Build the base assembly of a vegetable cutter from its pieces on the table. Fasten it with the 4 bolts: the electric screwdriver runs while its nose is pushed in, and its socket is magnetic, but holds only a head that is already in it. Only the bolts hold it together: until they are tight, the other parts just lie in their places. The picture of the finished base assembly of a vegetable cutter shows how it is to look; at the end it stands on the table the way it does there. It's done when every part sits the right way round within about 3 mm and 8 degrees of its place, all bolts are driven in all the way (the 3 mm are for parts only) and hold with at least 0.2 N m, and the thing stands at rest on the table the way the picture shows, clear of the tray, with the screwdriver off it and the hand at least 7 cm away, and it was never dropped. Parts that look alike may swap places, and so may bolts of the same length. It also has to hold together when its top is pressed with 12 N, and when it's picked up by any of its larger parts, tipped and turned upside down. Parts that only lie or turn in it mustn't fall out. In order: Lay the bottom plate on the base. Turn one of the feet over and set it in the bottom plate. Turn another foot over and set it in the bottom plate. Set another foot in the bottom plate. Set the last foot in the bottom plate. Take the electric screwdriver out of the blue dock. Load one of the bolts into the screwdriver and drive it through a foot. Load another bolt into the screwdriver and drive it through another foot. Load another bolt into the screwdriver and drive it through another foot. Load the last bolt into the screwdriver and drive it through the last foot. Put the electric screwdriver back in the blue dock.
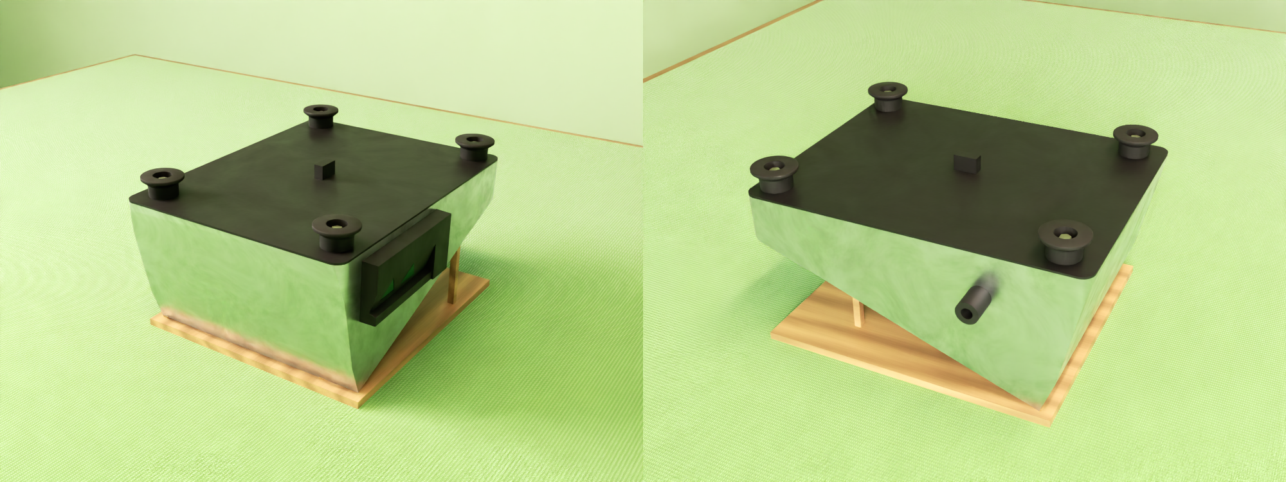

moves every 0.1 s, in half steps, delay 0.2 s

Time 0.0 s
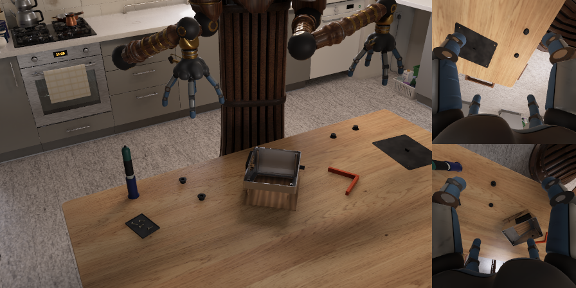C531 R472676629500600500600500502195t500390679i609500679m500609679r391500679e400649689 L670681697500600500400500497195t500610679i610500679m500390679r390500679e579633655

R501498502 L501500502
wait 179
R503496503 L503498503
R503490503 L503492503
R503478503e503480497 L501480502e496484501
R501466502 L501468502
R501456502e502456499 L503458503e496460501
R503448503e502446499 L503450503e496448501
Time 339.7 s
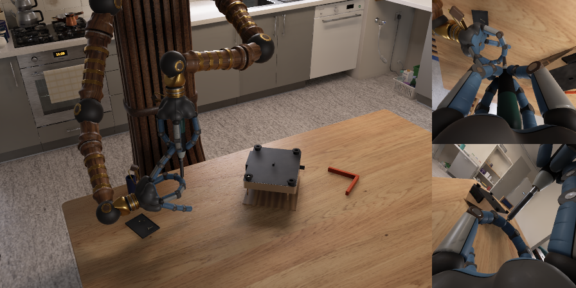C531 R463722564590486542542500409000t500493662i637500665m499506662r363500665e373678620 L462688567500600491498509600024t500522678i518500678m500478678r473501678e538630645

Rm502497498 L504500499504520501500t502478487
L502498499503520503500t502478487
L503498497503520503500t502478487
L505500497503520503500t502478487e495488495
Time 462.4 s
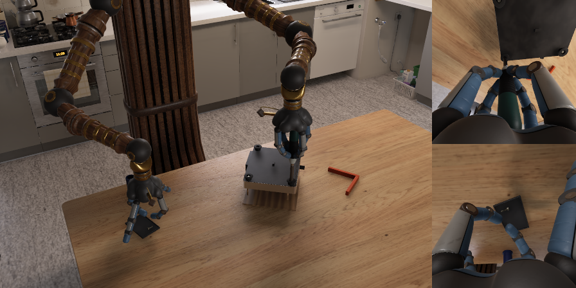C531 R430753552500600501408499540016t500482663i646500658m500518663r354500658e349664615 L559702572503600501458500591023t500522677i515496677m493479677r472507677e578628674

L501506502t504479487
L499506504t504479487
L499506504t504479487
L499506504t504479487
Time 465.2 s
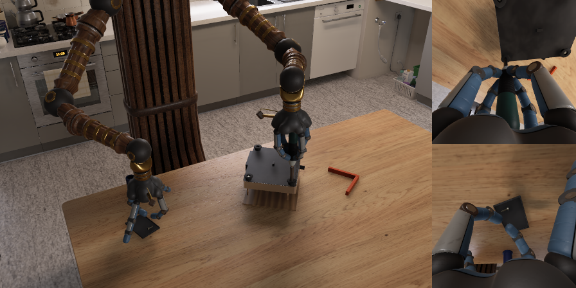C531 R430753552500600501408499540016t500482663i646500658m500518663r354500658e349665615 L559704571504600500458502591023t500521677i515496678m493479677r472507677e568645675

Lt505479487
L504506507t505479487i476506484
Lt505479487m499538472r538491474
Lt505479487i476505484
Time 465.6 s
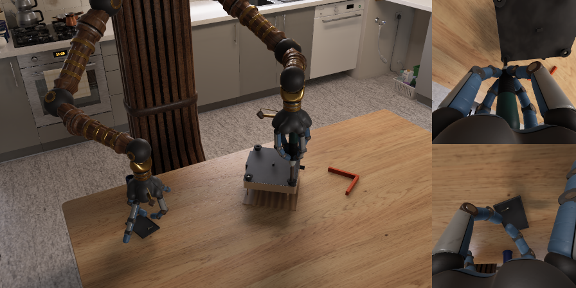C531 R430753552500600501408500540016t500482663i646500658m500518663r354500658e349665615 L559704572503600500458502591023t500521677i515496678m494479677r472506677e568646676

Lt505479487
Lt505479487e458534489
L503506505t505479487
L499512504t505479487
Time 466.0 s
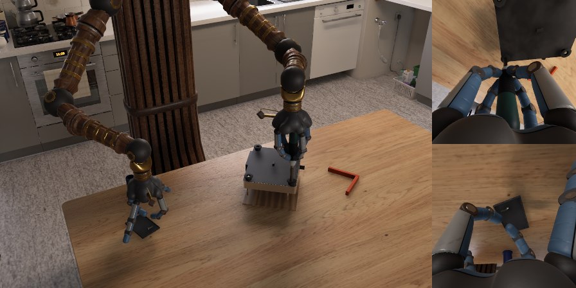C531 R430753552500600501408499540016t500482663i646500658m500518663r354500658e349665615 L559704572503600499458502591023t500521677i515496678m494479677r472506677e568646676

L499510502t505479487
L501512504t505479487
L501512504t505479487
L501512504t505479487
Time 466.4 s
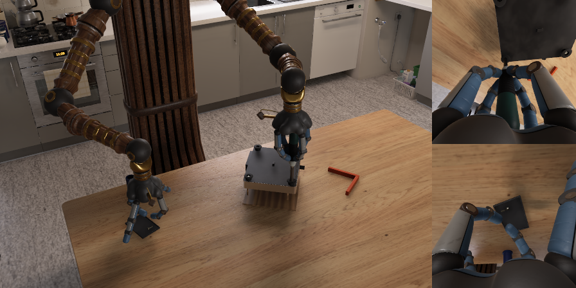C531 R430753552500600501408500540016t500482663i646500658m500518663r354500658e349664615 L559705571503600500458501591023t500521677i515496678m493479677r472506677e563651675

L501514504t505479487
Lt505479487
L503514505t505479487i477507485
L505514505t504480488i479510486m505537473r538487475
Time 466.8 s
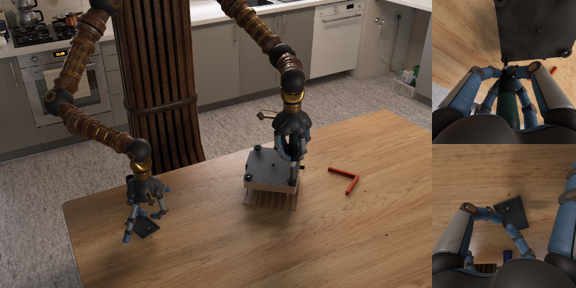C531 R430753552500600501408500540016t500482663i646500658m500518663r354500658e349664615 L559705571503600500458501591023t500521677i514494677m490479677r472509677e563651675

L503514505t504480488i480514487m509538473r536483476
Lt504480488i480516487m511537473r535481477
Lt500478486i471507477m512533478r533489481
Li470506476
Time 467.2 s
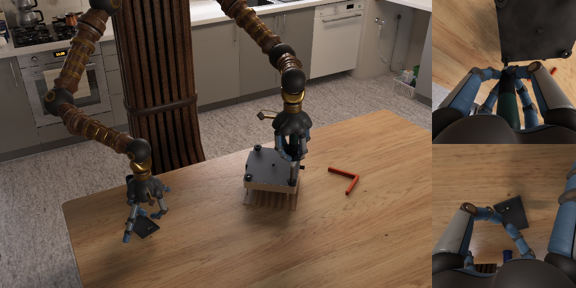C531 R430753552500600501408500540016t500482663i646500658m500518663r354500658e349664615 L559705571503600500457501590022t500521677i514493677m488479677r473511676e563651675

Lm509534478
Li470506477r533490481
hold
Lr532491481
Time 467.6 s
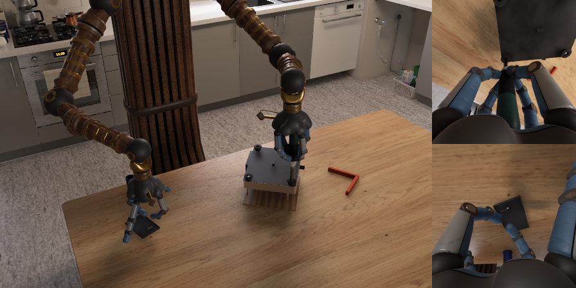C531 R430753552500600501408500540016t500482663i646500658m500518663r354500658e349664615 L559705571503600501458501591023t500521677i514492676m488479677r473511676e563650674

Li470506477m508534477
Le440552492
Li470505478
L500508506i471508478m512534478r533488480
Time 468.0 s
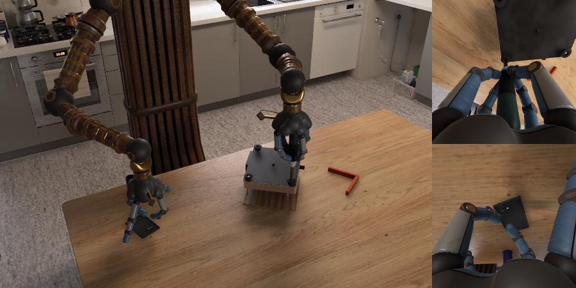C531 R430753552500600501408500540016t500482663i646500658m500518663r354500658e349664615 L559705571503600501458501591023t500521677i514492676m488479677r473511676e563650674

L500498506
L500488506
L500482506
L501470504i470507477m510534477
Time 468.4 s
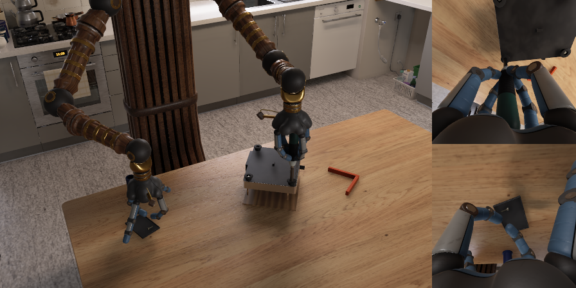C531 R430753552500600501408499540016t500482663i646500658m500518663r354500658e349665615 L559704571503600501458501591023t500521677i514492676m489479677r474511676e556656673

L501454504r532490480
L499456504
L499466502
L502480501
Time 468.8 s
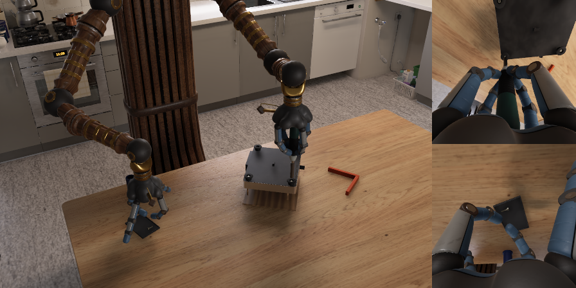C531 R430753552500600501408499540016t500482663i646500658m500518663r354500658e348665615 L559698572503600500458501591023t500521677i514493676m489479677r474511676e557655673

L502492501
Li470506477m509534477
hold
hold
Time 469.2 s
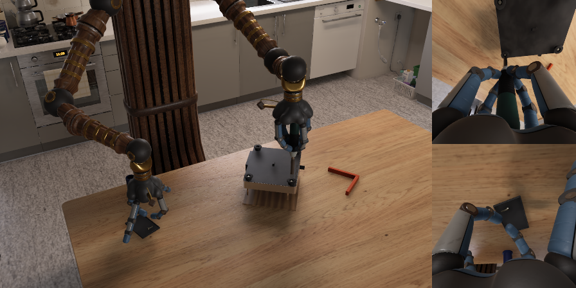C531 R430753552500600501408499540016t500482663i646500658m500518663r354500658e349665615 L559695571503600501458501591023t500521677i514493676m489479677r474511676e557653671

Lr532491481
hold
Lm508534477
hold
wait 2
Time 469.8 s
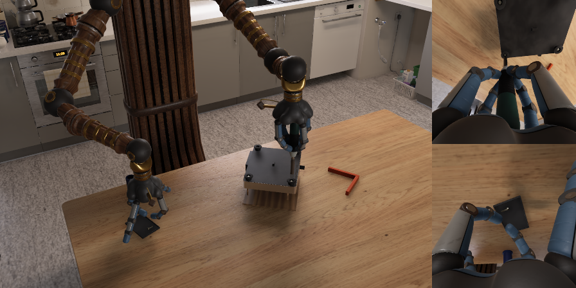C531 R430753552500600501408499540016t500482663i646500658m500518663r354500658e348665615 L559695571503600501458501591023t500521677i514492676m489479677r474511677e557653671

hold
Lr532491481
Li470505478
Lt501478487
Lt501478487r532492481
Lt501478487
Lm508535477
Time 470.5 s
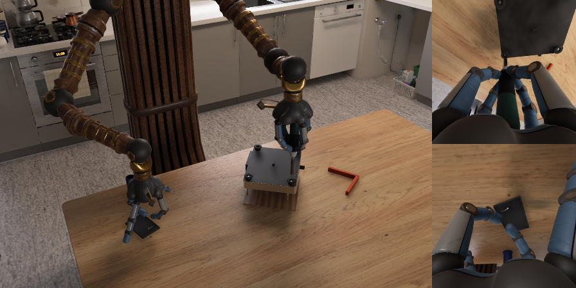C531 R430753552500600501408499540016t500482663i646500658m500518663r354500658e349665615 L559695571503600501458501591023t500521677i514492676m489479677r474511677e557653671

hold
Lt501478486i470505477
hold
hold
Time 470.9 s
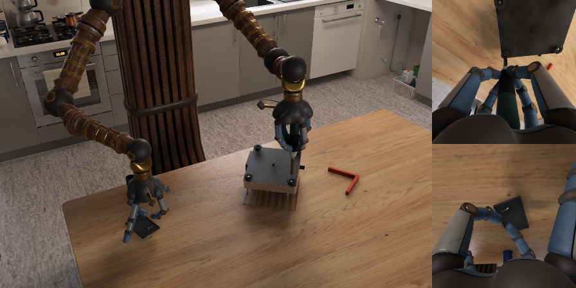C531 R430753552500600501408499540016t500482663i646500658m500518663r354500658e349665615 L559695571503600501458501591023t500521677i514492676m488479677r474512677e557653671

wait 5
Lt501478487
Lt501478487m508535477
Lt501478487
Lt501478487
Lt501478486
Lt501478486
Lt501478486
Lt501478486
Lt501478486
Lt501478486i471506478
Lt501478486
Lt501478486
Lt501478486m508535477
Lt501478486
Lt501478486
Lt501478486
Lt501478486
Lt501478486
Lt501478486i471505478
Lt501478486
Lt501478486
Lt501478486m507535476
Lt501478486
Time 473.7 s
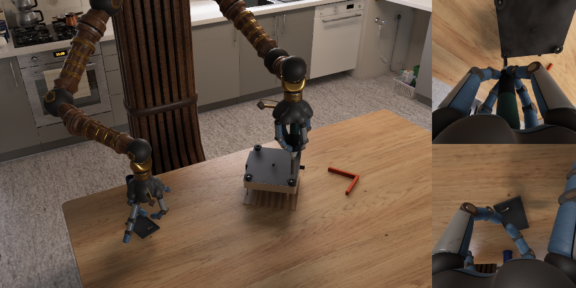C531 R430753552500600501408499540016t500482663i646500658m500518663r354500658e349665615 L559695571503600501458501591022t500521677i514492676m488479677r474512677e557653671

Lt501478486
Lt501478486i471506478
Lt501478486
Lt501478486
Lt501478486
Lt501478486
Lt501478486
Lt501478486m508535477
Lt501478486
Lt501478486
Lt501478486r532491481
Lt501478486
Lt501478486
Lt501478486
Lt501478486
Lt501478486
Lt501478486m509535476
Lt501478486
Lt501478486
Rt500499500m500501500 Lt501478486
R501504504499496498500 Lt501478486i472507479
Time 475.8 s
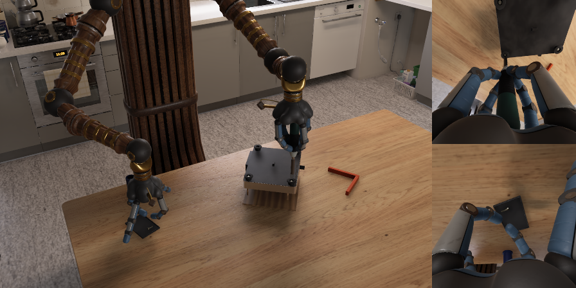C531 R430753552500600501408499540016t500482663i646500658m500518663r354500658e349665615 L559695571503600501458501591022t500521677i513491676m487479677r474512677e557653671

R501512504497492495500t500499500e507516514 Lt501478486r532490481
R501518502498488493500m500501500e510530525 Lt501478486
R501524502496484491500 Lt501478486
R499526502496484491500 Lt501478486
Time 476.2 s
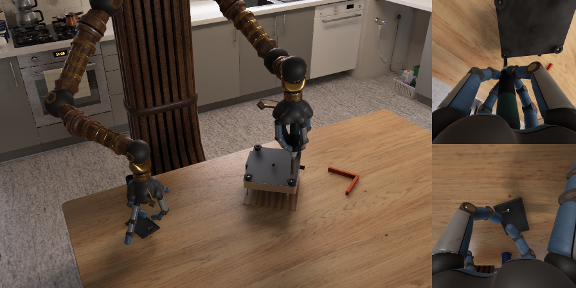C531 R430755552502600500407501537017t500481663i646500658m500519663r354500658e348666617 L559695571503600501458501591022t500521677i513492676m487479677r474512677e557653672

R499526502496486493500 Lt501478486
R499526502497490495500 Lt501478486
R501524504 Lt501478486
R501522504499498498500 Lt501478486
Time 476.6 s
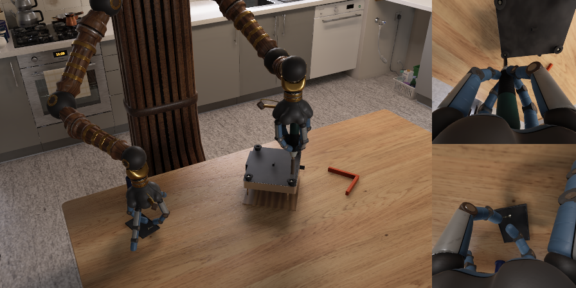C531 R431761552508600499404508526018t500481663i646500658m500519663r354500658e348670621 L559695571503600501458501591022t500521677i513492676m487479677r474512677e557653671

R501520504 Lt501478486
R499512504 Lt501478486
Lt501478486
Lt501478486
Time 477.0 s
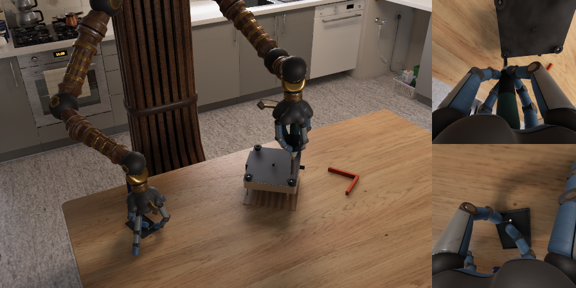C531 R431766552510600499403510523017t500481662i646500658m500518662r354500658e349672623 L559695571503600501458501591022t500521677i513492676m487479677r474512677e557653671

Rt500499501 Lt501478486
Rm500502502 Lt501478486
Lt501478486
Rt500504501m500497502 Lt501478486
Rm500497501 Lt501478486
Rt500505500m500497501 Lt501478486
Rt500506500m500497502 Lt501478486
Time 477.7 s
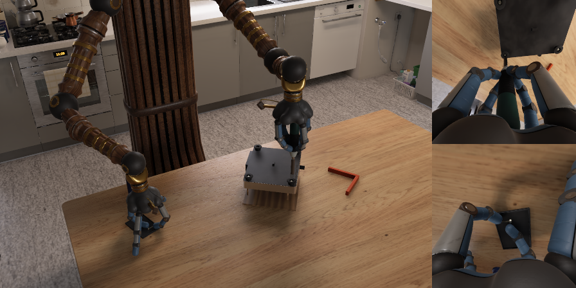C531 R431766552510600498403510523016t500482663i646500658m500518662r354500658e349672623 L559695571503600501458501591022t500521677i513492676m487479677r474512677e557653671

Rt500505500m500497502 Lt501478486
R501494502t500505500m500497502 Lt501478486
Rt500505500m500497502 Lt501478486
R499502502m500496501 Lt501478486
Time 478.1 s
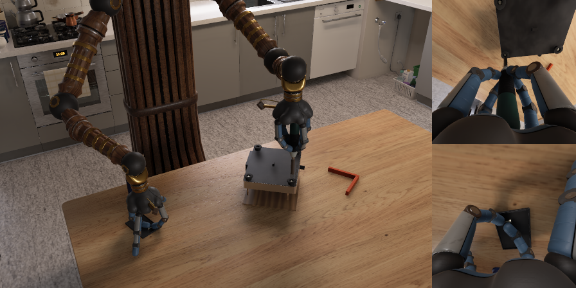C531 R431766552510600499403510523002t500489663i646500658m500512661r354500658e349672623 L559695571503600501458501591022t500521677i513492676m487479677r474512677e557653671

Rt500501499m500499499 Lt501478486
R501502504t500502497i498500501m500497497r502500502 Lt501478486
Ri495500504m500496496r505500504 Lt501478486
Ri494500505r507500506 Lt501478486
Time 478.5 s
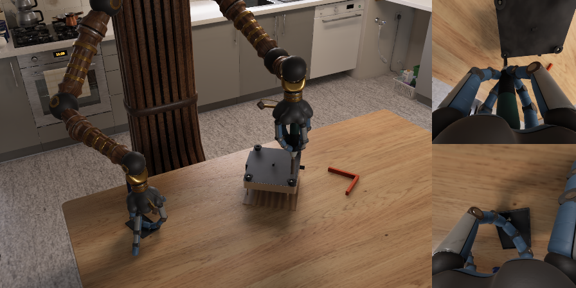C531 R431766552510599499403510523000t500493663i646500658m500509663r354500658e349672623 L559695571503600501458501591022t500521677i513492676m487479677r474512677e557653671

Rt500504497i492500506m500495497r507500506 Lt501478486
Ri492500506r508500506 Lt501478486
R501496502i492500506m500494497r508500506 Lt501478486
R499486502t500503498i492500505m500495498r507500505 Lt501478486
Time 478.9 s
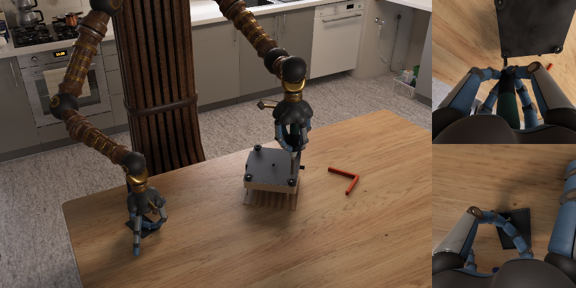C531 R431766552510600499403510523000t500492662i640500663m500509662r360500663e349673623 L559695571503600501458501591022t500521677i513492676m487479677r474512677e557653671

R499478504i492500505r508500505e496488491 Lt501478486
R499474504i492500505m500496497 Lt501478486
R499474504i492500505m500497497 Lt501478486
R499478504i493500504r504500502 Lt501478486
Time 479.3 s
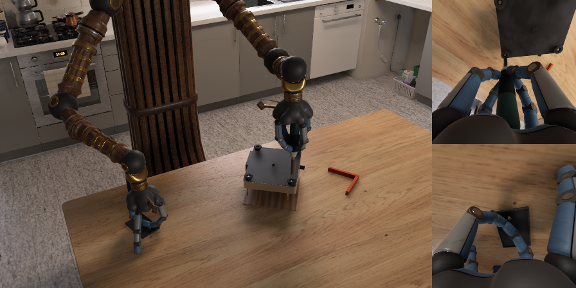C531 R431765552510599499403510523000t500493662i631500669m500508662r368500669e348672623 L559695571503600501458501591022t500521677i513492676m487479677r474512677e557653671

R499482502t500502498i497500502 Lt502478486
Lt502478486
Rt500502499i502500499 Lt502478486
Lt502478486
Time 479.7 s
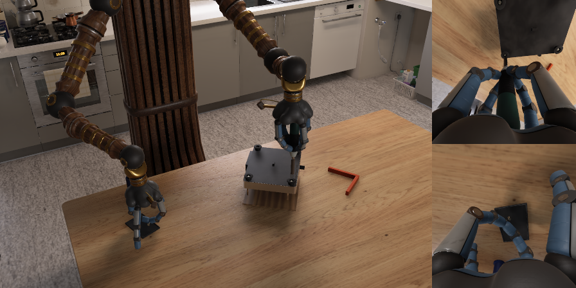C531 R430760553510599498403510523000t500493662i622500674m500509662r375500673e346671623 L559695571503600501458501591022t500521677i513492676m487479677r474512677e557653671

Ri502500498m499497498 Lt502478486
Rr499500499 Lt502478486
Ri502500499 Lt502478486
Lt502478486
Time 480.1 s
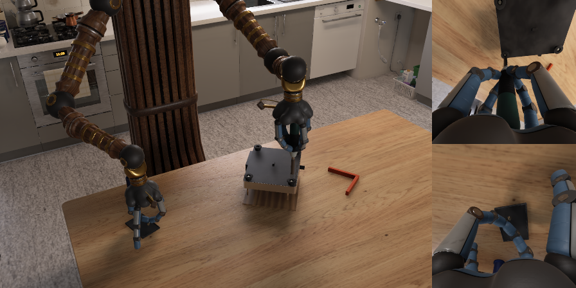C531 R430760553510599499403510523000t500493662i624500673m500509662r375500673e346671623 L559695571503600501458501591022t500521677i513492676m487479677r474512677e557653671

Lt502478486
Lt502478486
Lt502478486
Lt502478486
Rm500497498r499500500 Lt502478486
Lt502478486
Lt502478486
Lt502478486
Lt502478486r532489481
Lt502478486
Lt502478486
Lt502478486
Lt502478486
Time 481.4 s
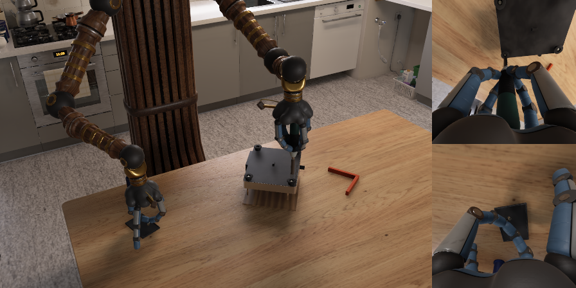C531 R430760553510599499403510523000t500493663i626500672m500509662r373500672e346671623 L559695571503600501458501591022t500521677i513492676m487479677r474512677e557653671

Lt502478486
Lt502478486
Lt502478486
Rm500496497 Lt502478486
R501496502t500503497i502500499m500494495r499500499 L497494503t502478486
R503494503499496496500t500508493m500486489 L482492505498502499500t502478486
R505490503500490492500t500513488i499500500m500479481r501500501 L465490507498506499500t502478486
R507488506499484487500t500515487i496500502m500477479r506500503 L448486509498510499500t502478486
R509484505500478485500i494500503r507500504 L433480509496512499500t502478486i472507480e491502495
R509482505501474482500i493500504 L417476507496514499500t502478486e504490493
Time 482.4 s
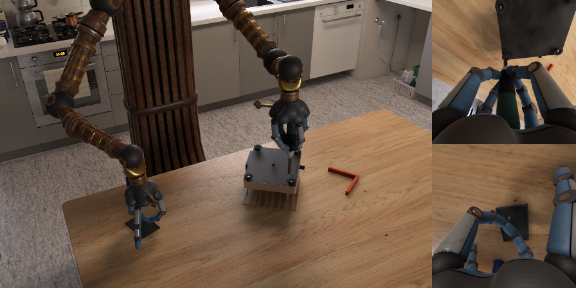C531 R431759553513599499403513520000t500493662i627500672m500509662r373500671e345671623 L555694572503600500460501591022t500521677i513492676m487479677r474512677e556655672

R509480505499472479500i493500503r506500503e486492498 L407476506496514499500t502478486e518472488
R511480507500472477500 L404476509496516499500t502478486e525460486
R514478508500470477500i496500501m500477478 L406474512496516499500t502478486e526452482
R515478506500470477500r502500501 L406478512496516499500t502478486e523446477
